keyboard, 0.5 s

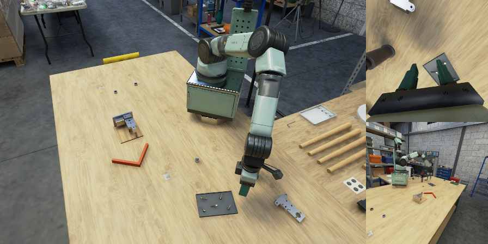R 235 750 493, -1 100 0, -30 0 -95, 48. Camera 841, 1 66 75, 100 -1 0

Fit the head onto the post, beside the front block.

> d109 f17 s27 e21
